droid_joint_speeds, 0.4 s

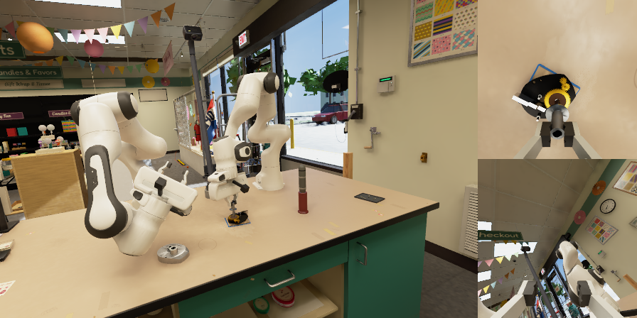R joints -25 42 14 119 82 139 -96, 522 -266 1061, -19 60 78, 43 76 -48, 46. L joints 40 19 9 136 -24 25 92, 386 -30 851, 12 5 -99, 36 -93 0, 14. Camera 1318 -375 1227, -91 38 -18, 40 91 -7

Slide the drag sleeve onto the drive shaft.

[0.00, 0.00, 0.00, 0.00, 0.00, 0.00, 0.00, 0.42, 0.06, 0.16, -0.08, -0.04, -0.11, -0.12, 0.10, 0.99]
